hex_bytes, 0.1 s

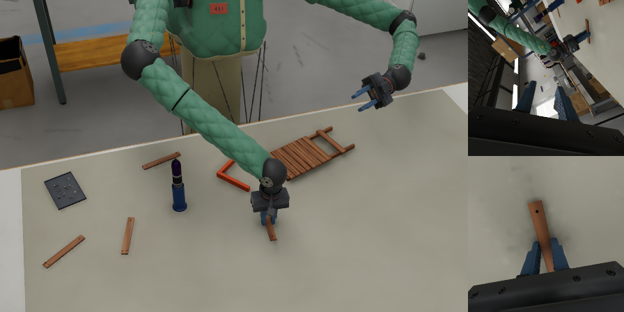R 116 1344 1159, -1 100 0, -98 -1 -19, 20. L 410 1088 1440, -75 0 -67, 47 71 -53, 36. Base. Camera 1357, 0 68 74, 100 -1 0

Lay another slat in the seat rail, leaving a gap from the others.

802801768800800800DCB7D878585B7EE814816ACC800800800
